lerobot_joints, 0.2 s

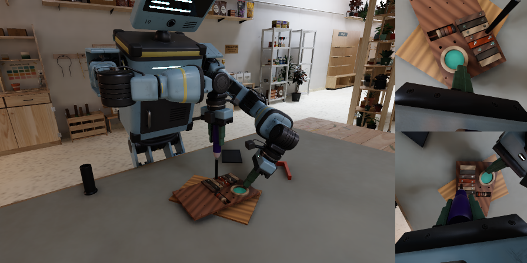R joints 105 11 -90 97 -95 88 -15, 427 20 188, -1 2 -100, 98 18 -1, 34. L joints 78 12 -63 50 86 -89 -101, 533 72 44, -34 -41 -85, -76 64 -1, 0. Torso joints 456. Base. Camera 1022 -445 472, -80 51 -31, 55 83 -3
{"right_j1.pos": 104.7, "right_j2.pos": 11.2, "right_j3.pos": -90.2, "right_j4.pos": 96.8, "right_j5.pos": -95.0, "right_j6.pos": 88.2, "right_j7.pos": -14.7, "right_grip.pos": 31, "left_j1.pos": 78.4, "left_j2.pos": 12.4, "left_j3.pos": -62.5, "left_j4.pos": 49.8, "left_j5.pos": 86.2, "left_j6.pos": -88.5, "left_j7.pos": -100.7, "left_grip.pos": 0, "t1.pos": 456.5, "forward.pos": 0.0, "left.pos": 0.0, "turn_left.pos": 0.0}

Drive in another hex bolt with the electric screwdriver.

{"right_j1.pos": 104.4, "right_j2.pos": 11.3, "right_j3.pos": -90.3, "right_j4.pos": 96.7, "right_j5.pos": -95.4, "right_j6.pos": 87.7, "right_j7.pos": -14.8, "right_grip.pos": 18, "left_j1.pos": 78.2, "left_j2.pos": 12.0, "left_j3.pos": -63.0, "left_j4.pos": 48.8, "left_j5.pos": 85.7, "left_j6.pos": -88.3, "left_j7.pos": -101.0, "left_grip.pos": 0, "t1.pos": 455.8, "forward.pos": -0.1, "left.pos": -0.1, "turn_left.pos": 0.0}
